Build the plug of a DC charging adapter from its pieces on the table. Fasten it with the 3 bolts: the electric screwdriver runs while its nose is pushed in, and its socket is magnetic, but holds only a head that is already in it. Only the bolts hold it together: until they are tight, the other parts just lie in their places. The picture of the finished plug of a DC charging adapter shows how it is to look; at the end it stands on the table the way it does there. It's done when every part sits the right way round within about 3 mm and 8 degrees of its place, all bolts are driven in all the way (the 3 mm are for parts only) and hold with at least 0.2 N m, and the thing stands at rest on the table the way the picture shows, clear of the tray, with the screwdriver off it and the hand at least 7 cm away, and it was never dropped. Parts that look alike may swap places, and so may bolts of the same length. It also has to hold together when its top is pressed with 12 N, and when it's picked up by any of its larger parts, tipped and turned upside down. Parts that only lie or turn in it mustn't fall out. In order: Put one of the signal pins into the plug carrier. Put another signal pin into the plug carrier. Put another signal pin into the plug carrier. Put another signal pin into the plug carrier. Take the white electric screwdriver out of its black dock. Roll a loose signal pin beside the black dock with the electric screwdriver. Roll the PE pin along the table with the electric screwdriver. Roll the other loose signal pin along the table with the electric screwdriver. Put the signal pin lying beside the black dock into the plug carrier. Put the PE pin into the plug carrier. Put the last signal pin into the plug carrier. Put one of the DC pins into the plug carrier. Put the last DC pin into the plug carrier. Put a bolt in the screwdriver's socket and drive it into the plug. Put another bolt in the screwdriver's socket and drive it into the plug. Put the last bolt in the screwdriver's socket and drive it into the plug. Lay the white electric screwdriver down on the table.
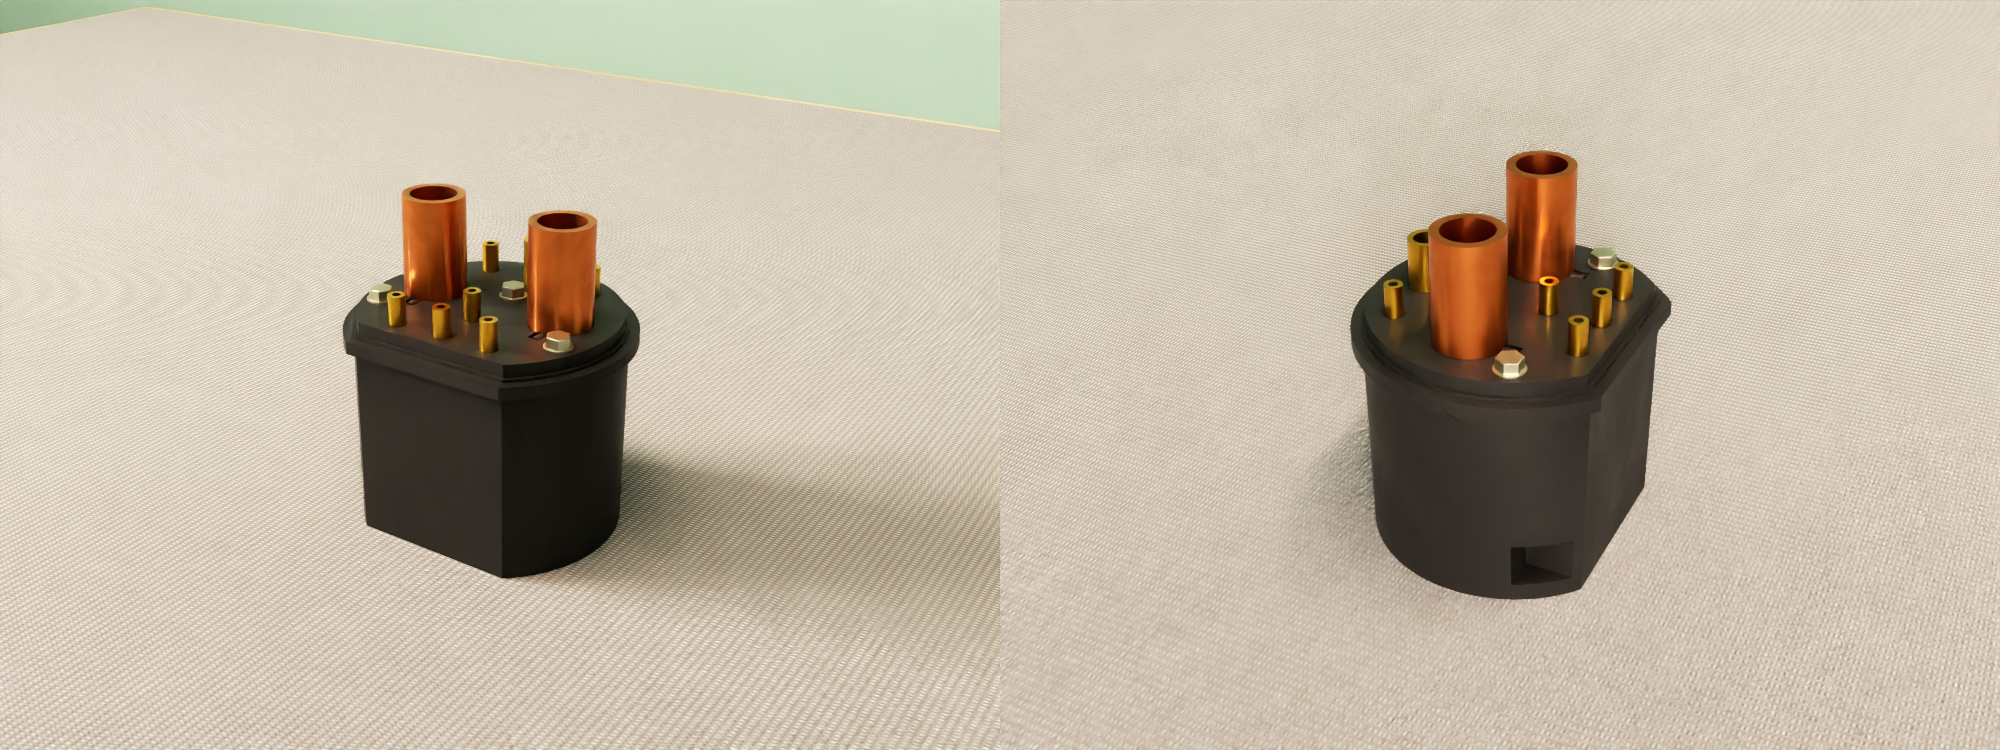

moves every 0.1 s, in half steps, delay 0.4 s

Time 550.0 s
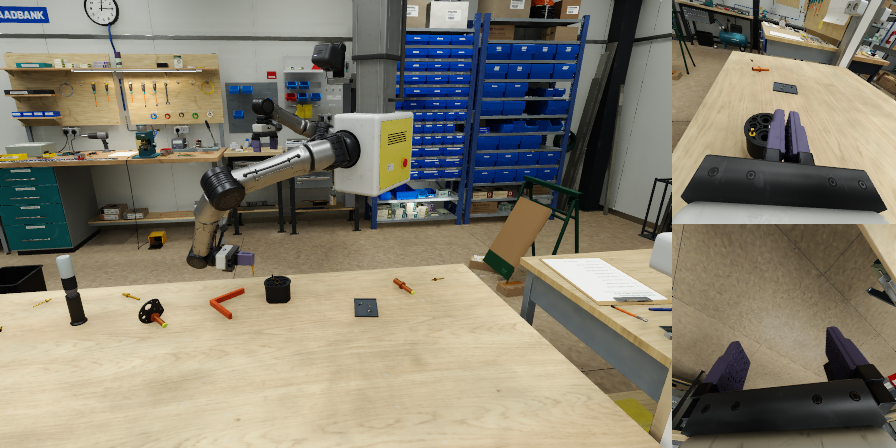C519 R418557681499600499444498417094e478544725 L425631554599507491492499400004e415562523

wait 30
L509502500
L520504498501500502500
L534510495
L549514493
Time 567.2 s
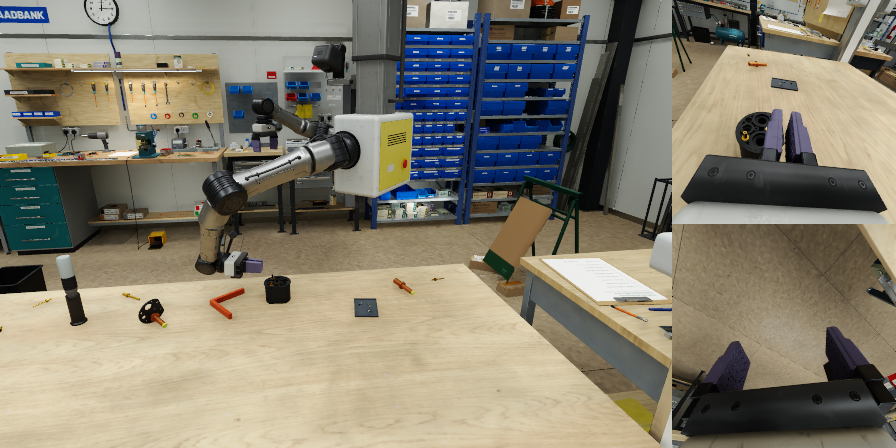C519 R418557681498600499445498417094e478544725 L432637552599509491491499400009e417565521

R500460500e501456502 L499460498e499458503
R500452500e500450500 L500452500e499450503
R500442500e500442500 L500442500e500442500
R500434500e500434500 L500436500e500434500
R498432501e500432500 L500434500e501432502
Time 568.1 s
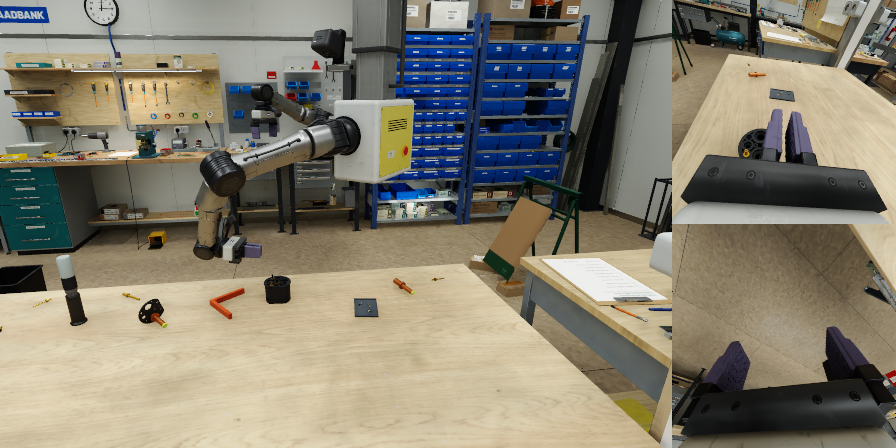C519 R418542681498600499445498417094e478529725 L432621552599509491491499400009e416549520

R500468500 L500466500e506466506
R500482500 L500482500e506480506
Re498494501 L500494500
Le504500503
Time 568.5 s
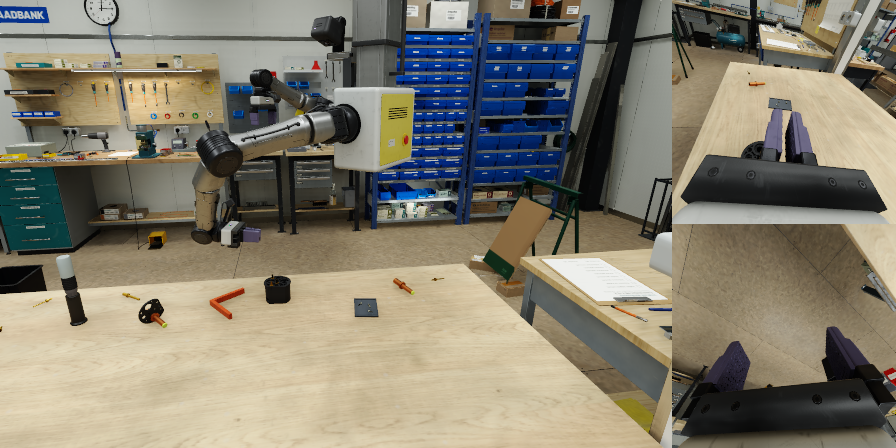C519 R418528681498600499444498417094e479515725 L432608552599509491491499400009e416536520

hold
hold
hold
hold
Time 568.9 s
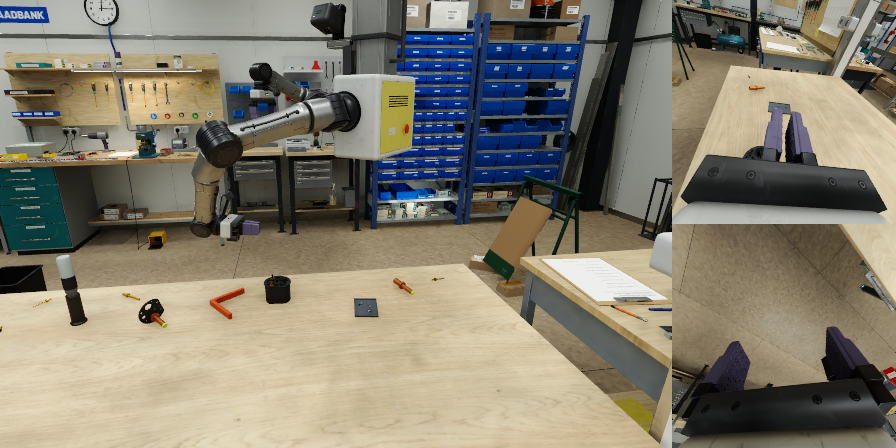C519 R418523681498600499444498417094e479510725 L432603552599509491491499400009e416530521

hold
B499500497
B499501493
B498502487
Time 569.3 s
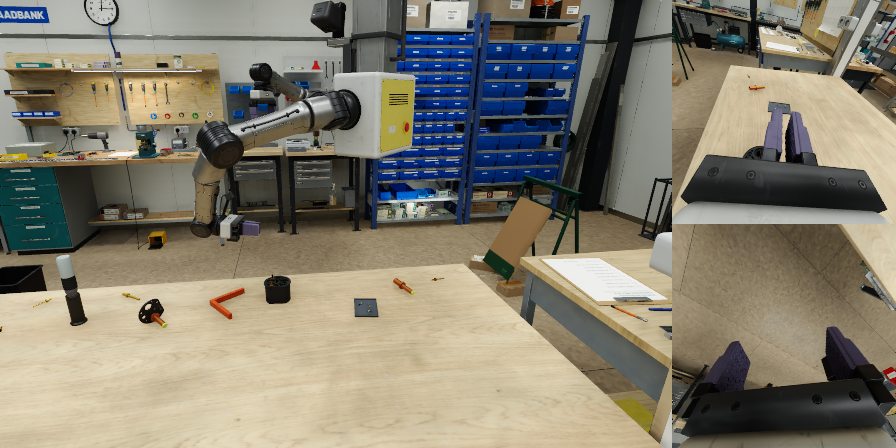C519 R418524681498600499444498417094e478511725 L432603552599509491491499400009e416531521

B497503482
B496505476
B495505471
B494506466
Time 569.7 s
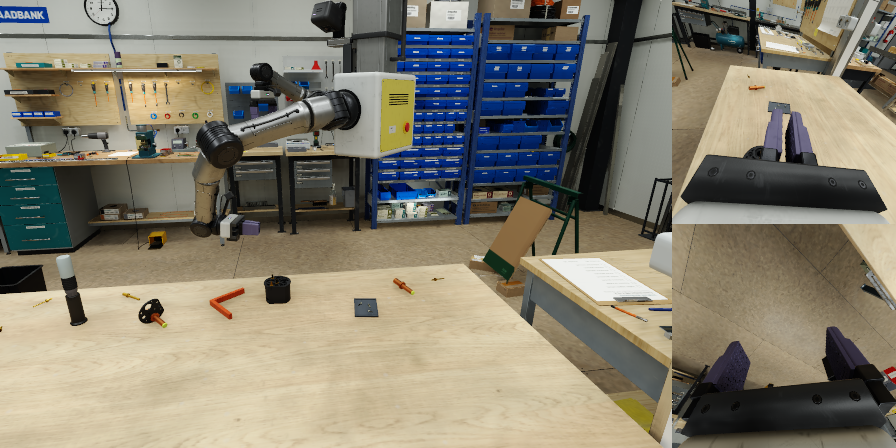C519 R419524682499600499444498417094e480510725 L431603552599509490490499400009e416531522

B493507461
B491508456
B490509452
B488510447
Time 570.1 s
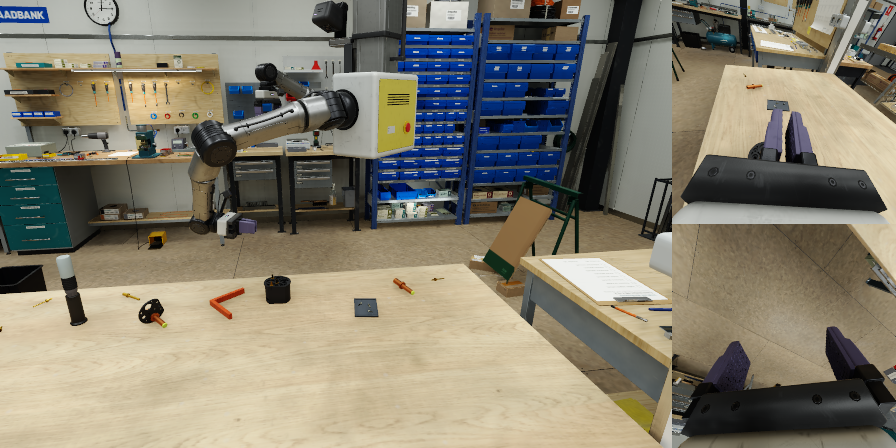C519 R424523687498600499438498421094e488510726 L427603557598509483483499401009e410531527

B486511443
B483511439
B481511436
B479512432
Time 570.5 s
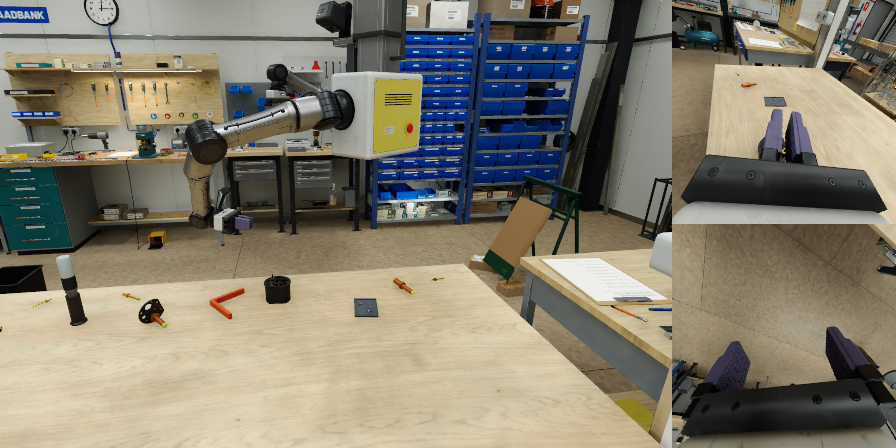C519 R435523696498600499429498430094e503511726 L422603566595509471471499404009e400531539

B477512429
B474511425
B472510423
B470509421
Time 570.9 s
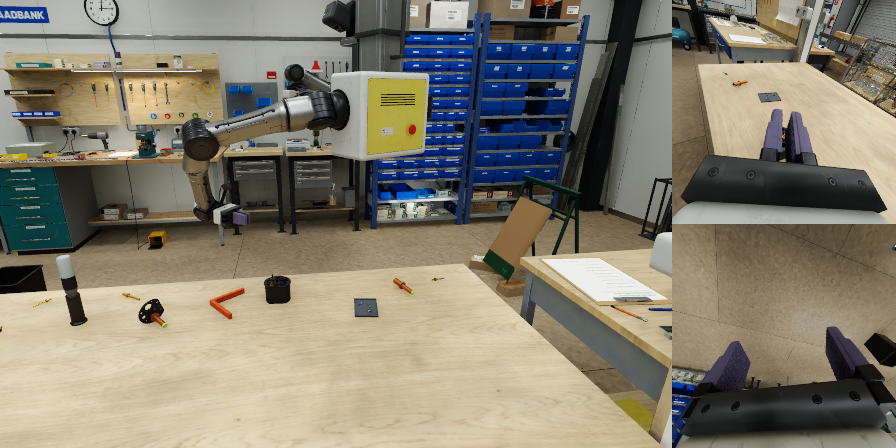C519 R454523704498600500417498444094e526511721 L417603579588509454454499411009e391531556

B467508419
B465506416
B464504415
B463502415
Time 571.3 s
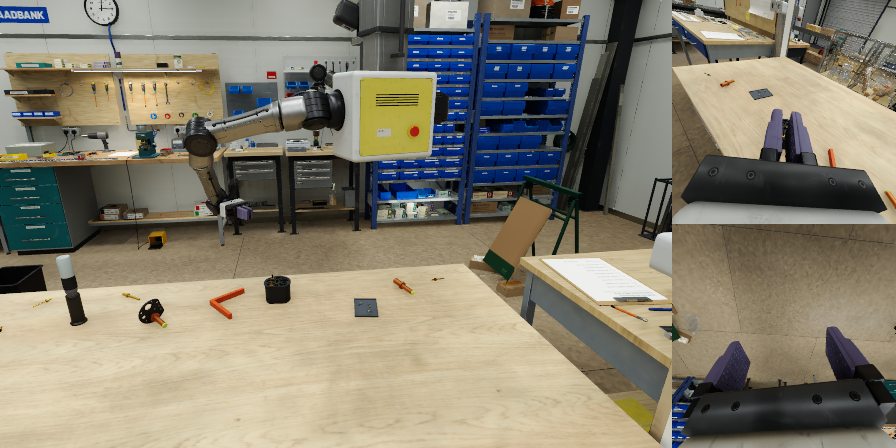C519 R480523707498600500407498464094e554511708 L416603594576509436435499424009e386531577

B463500414
B462497413
B463494414
B463492414
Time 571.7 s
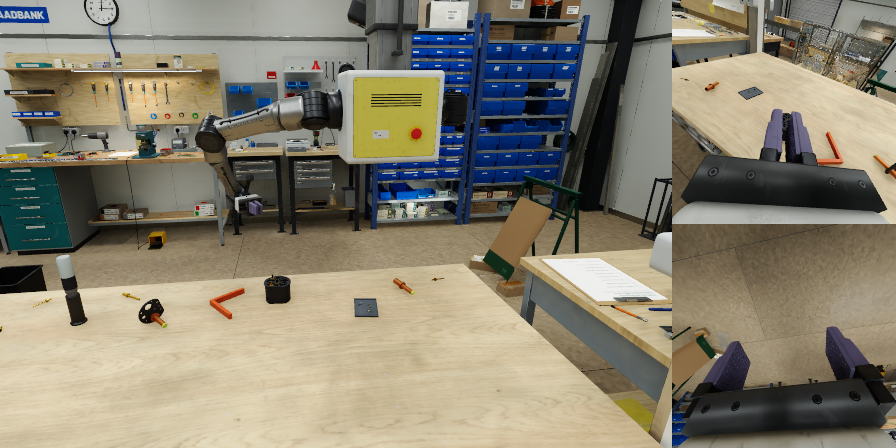C519 R513523702498600501401498488094e585511685 L423603608557509419418499442009e389531600

B464490415
B466488415
B468486417
B470485418
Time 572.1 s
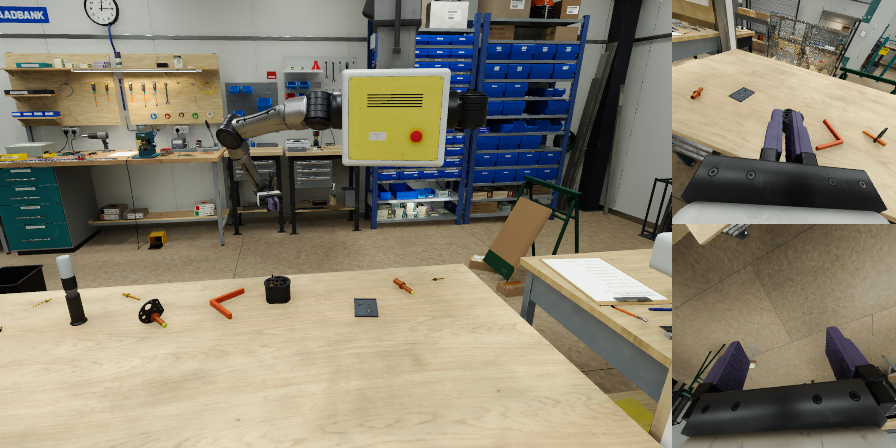C519 R549523688498600501401498515094e614511653 L438603621534509407406499465009e403531621

B472484421
B475483423
B478482426
B481483428
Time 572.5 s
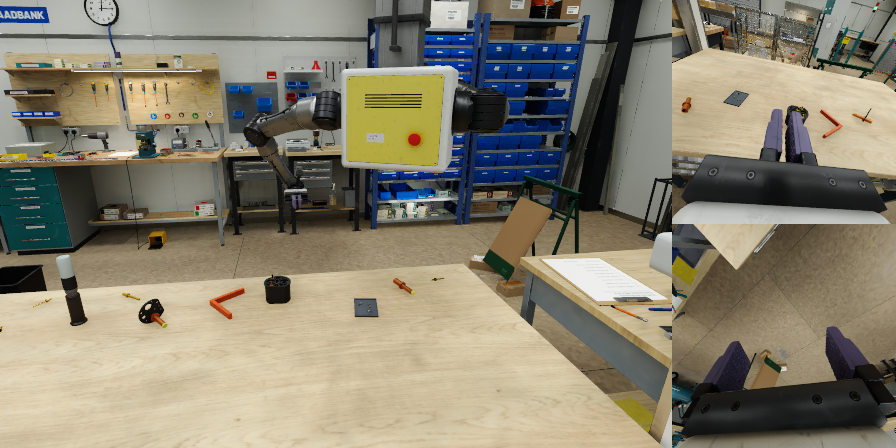C519 R584523666499600501408498539094e638511615 L459603629510509401400499490009e426531638

B483484432
B485484435
B487484439
B489485443
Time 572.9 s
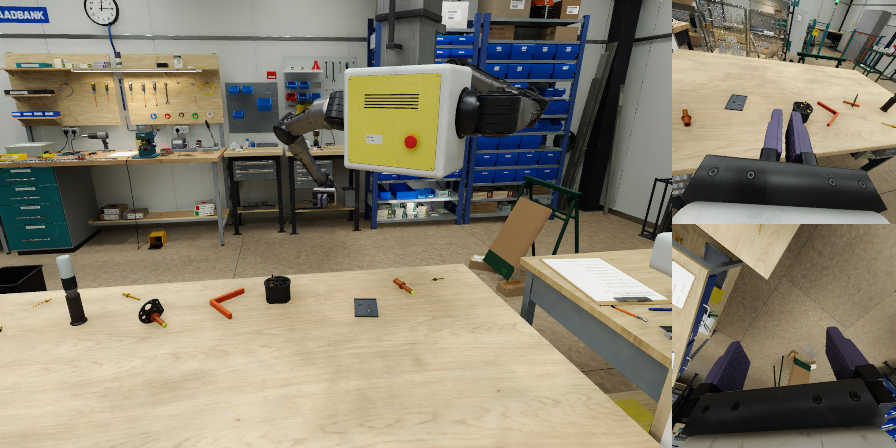C519 R613523640499600502420498560094e654511577 L484603633486509401401499514009e453531649

B491487447
B493489451
B494490456
B495491462
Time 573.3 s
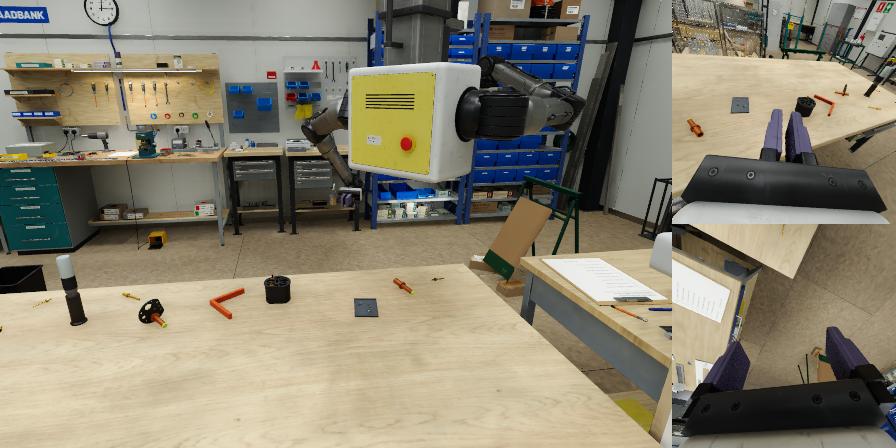C519 R635523614499600502433498574094e663511545 L506603633467509406406499533009e480531655

B496492466
B497493471
B498495476
B499496482
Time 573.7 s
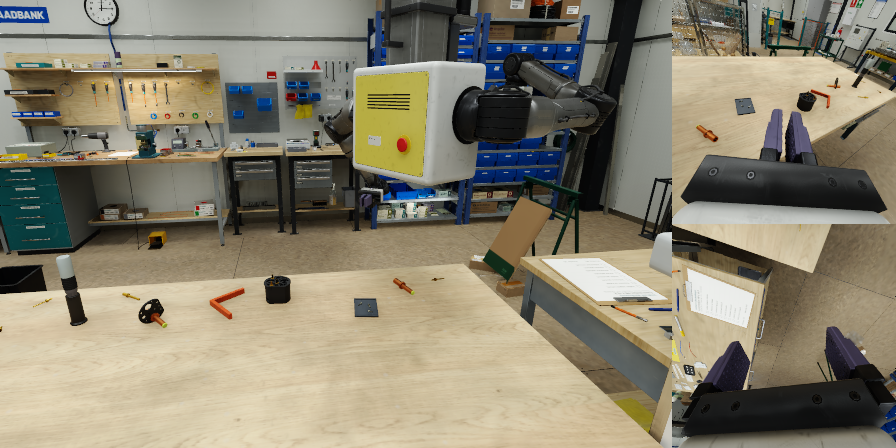C519 R649523594500600502445498583094e666511521 L525603632453509412412499547009e502531658

B499497487
B499498492
hold
hold
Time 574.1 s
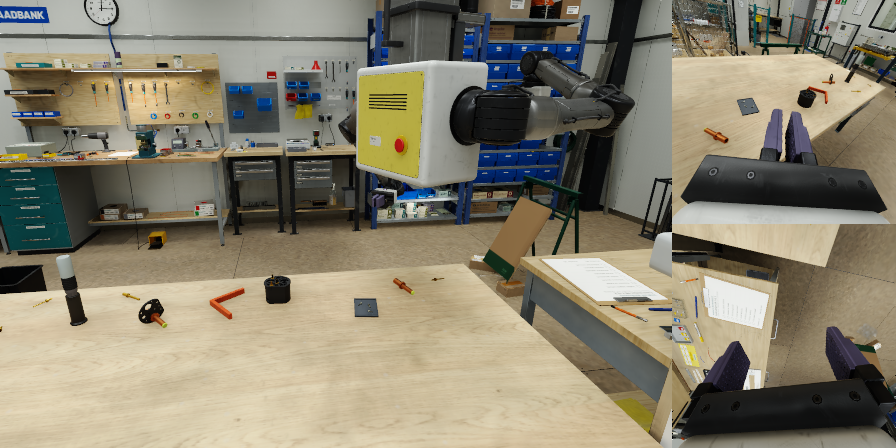C519 R656523581500600502453498588094e666510507 L536603629446509417416499555009e515531658

hold
hold
hold
hold
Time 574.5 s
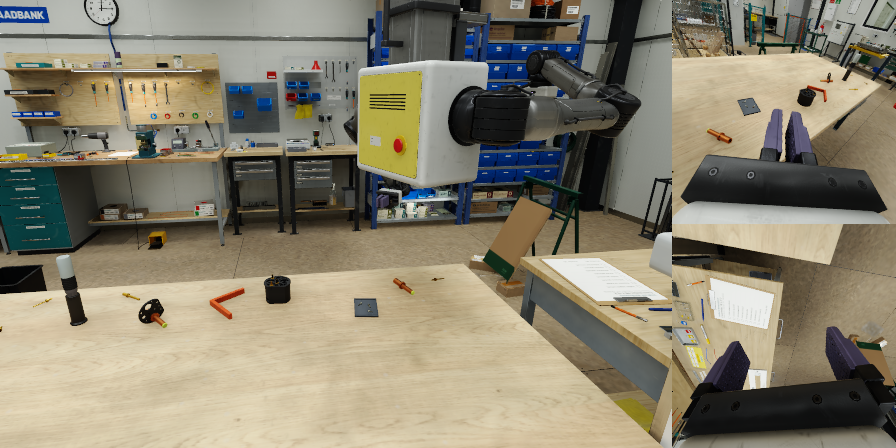C519 R658523577500600502455498589094e667510503 L539603629443509418418499557009e519531658

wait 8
L500500500500500500531
L503502498503502498500
L510502492509504495500
L518506483515506489500
L526512476521510484500
L533516473526512481500
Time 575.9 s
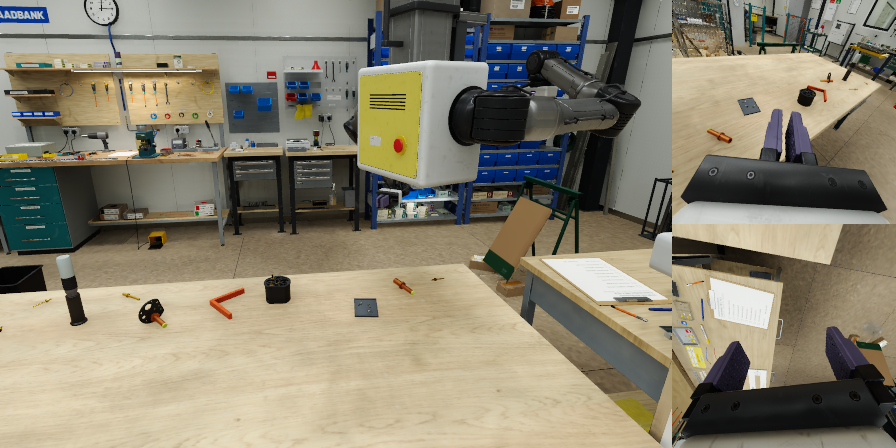C519 R658523577500600502455498589094e667510503 L539603629443509418418499557009e519531658

L535516469528512480500
L536514466527512478500
L537516468527512478500
L536518471524512477500
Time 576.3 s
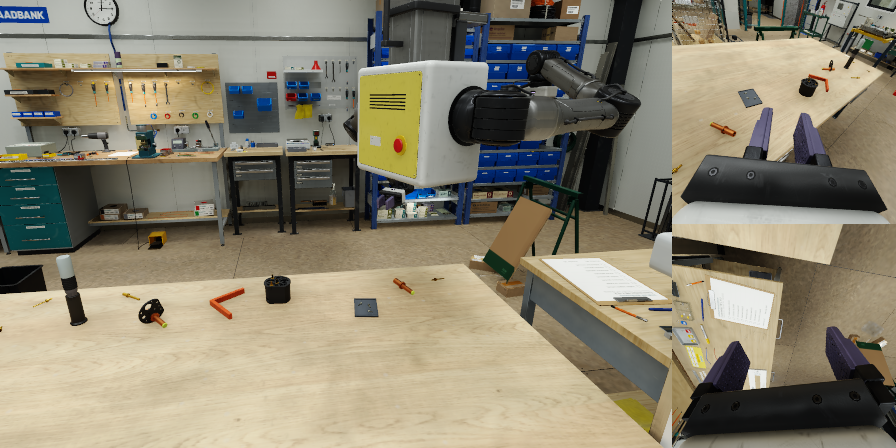C519 R658523577500600502455498589094e667510503 L542605626441522423421499561033e519530658

L536520471524514477500
L536524471526514476500e527498503
L536528471525512475500
L536532471522512474500
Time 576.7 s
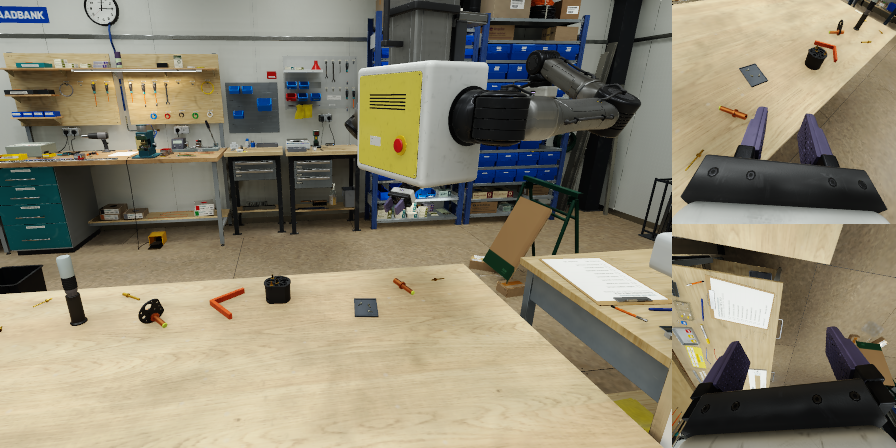C519 R658523577500600502455498589094e667510503 L550608619439546435426498568040e521528658

L535538469522512474500
L535544469522512474500
L534550467522512474500
L534558467521512472500
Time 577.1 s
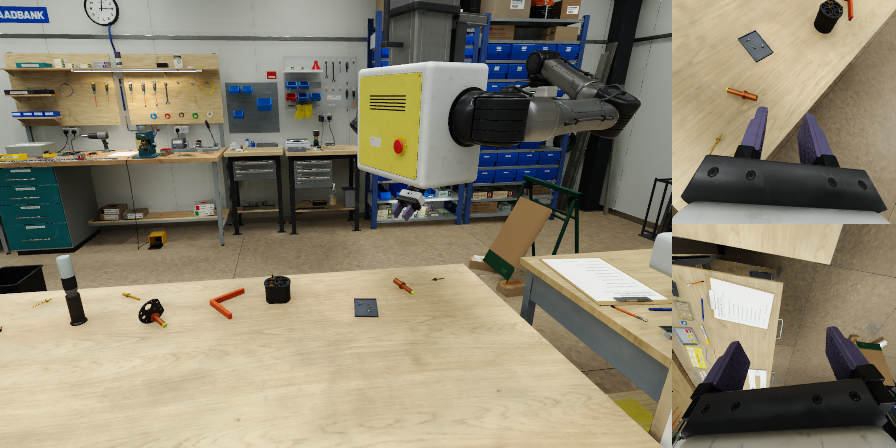C519 R658524577500600502455498589094e666511503 L558613612444567452433498575040e527528659

L536564466519514473500
L540570469518514471500
L544576468518512471500e555546476
L542574469517512470500
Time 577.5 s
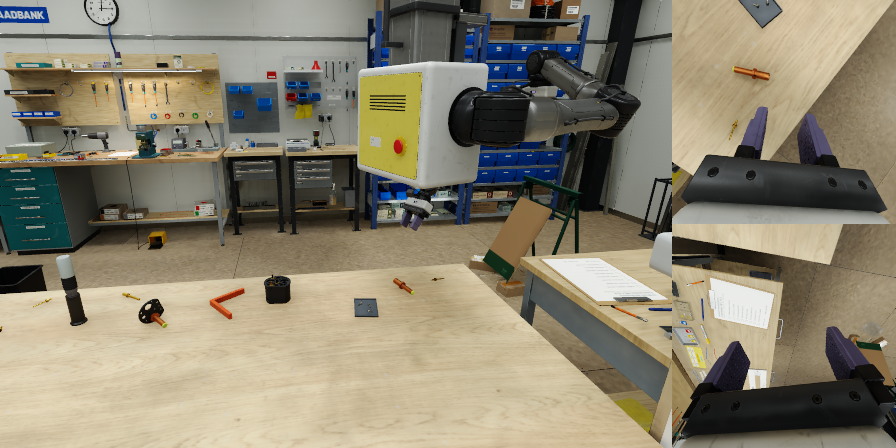C519 R658523577500600502455498589094e666511503 L566622605455584469440497580040e535533658

L541570468517512470500
L537564468516512471500
L536560471516512471500
L529548477512508477500
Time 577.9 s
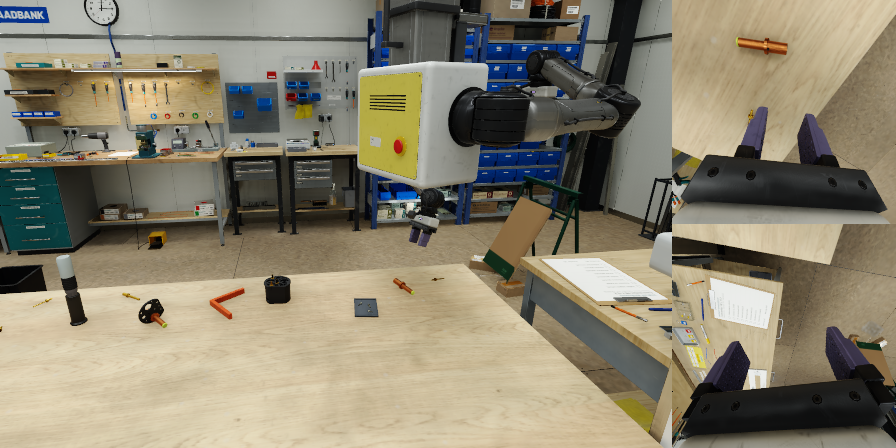C519 R658523577500600502455498589094e666511503 L574638598471595485448497585040e546542653

L519532485507506484500
L509516495504504491500
hold
hold
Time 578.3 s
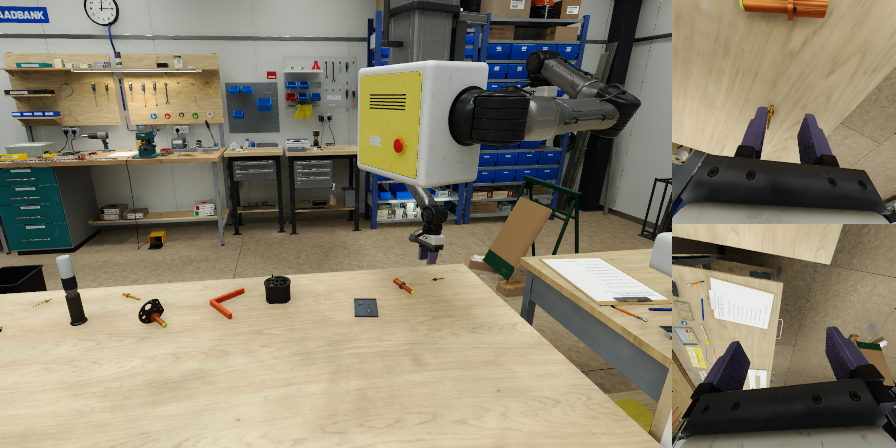C519 R658523577500600502455498589094e667510503 L583652591492600498456498590040e553554646

hold
hold
hold
hold
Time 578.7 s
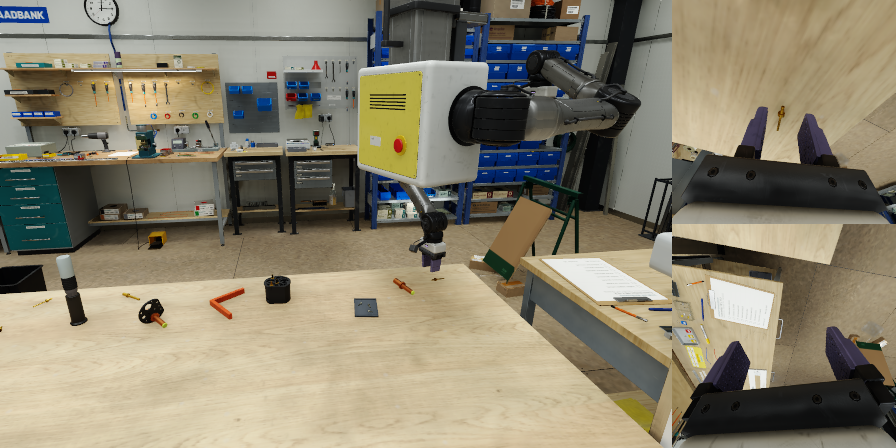C519 R658523577500600502455498589094e667510503 L585656589500600502458498591040e554558644

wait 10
L502504499500500500484
L502510499
L503522501
L503536501
L502544499
L500542500
